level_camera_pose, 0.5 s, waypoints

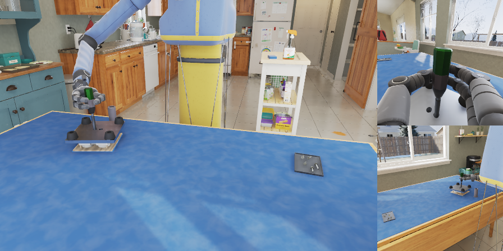R -416 335 1085, 49 4 -87, -87 -2 -49, 18, tips 0 -21 175, 15 19 176, -15 19 176. Base. Camera 522, 0 38 93, 100 0 0
R396584521549504413413498451018t500500500i500500500m500500500 B500500500

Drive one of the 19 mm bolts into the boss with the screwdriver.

R396585521549504413413498451003t500524488i500481493m500479491 B500499500
